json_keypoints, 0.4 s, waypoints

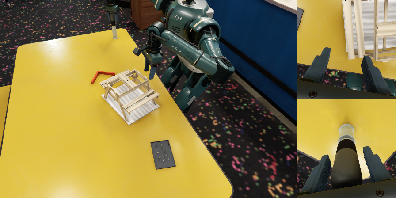R 333 -681 169, 0 0 -100, 70 -71 0, 54. L 388 303 314, 13 -5 -99, 0 -100 5, 52. Base. Camera 665 1005 885, -26 -66 -70, -93 36 0
{"right": {"points": [333.0, -681.4, 289.0, 306.8, -655.1, 169.1, 359.0, -707.6, 169.0]}, "left": {"points": [372.2, 308.8, 432.7, 388.0, 267.4, 315.5, 388.1, 339.3, 312.2]}, "base": [0.0, 0.0, 0.000]}

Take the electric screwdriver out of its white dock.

{"right": {"points": [333.0, -681.2, 277.4, 306.9, -654.9, 157.4, 359.1, -707.4, 157.4]}, "left": {"points": [372.2, 308.9, 432.7, 388.0, 267.5, 315.5, 388.1, 339.4, 312.2]}, "base": [0.0, -0.1, 0.000]}
